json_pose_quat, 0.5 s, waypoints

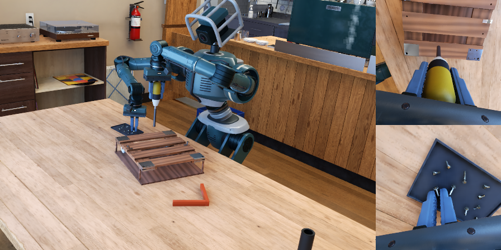R 344 -200 15, 1 0 -100, 73 -68 1, 8. L 419 48 270, 1 -1 -100, 92 -38 1, 35. Base. Camera 1506 1363 803, -65 -66 -36, -73 68 8
{"right": {"position": [0.344, -0.200, 0.015], "rotation": [0.003, 0.917, 0.398, 0.002], "gripper": 0.008}, "left": {"position": [0.419, 0.048, 0.270], "rotation": [0.005, 0.831, 0.556, 0.001], "gripper": 0.035}, "base": [0.000, 0.000, 0.000]}

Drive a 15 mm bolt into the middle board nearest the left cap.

{"right": {"rotation": [0.003, 0.917, 0.398, 0.003], "gripper": 0.000}, "left": {"position": [0.418, 0.048, 0.271], "gripper": 0.000}}
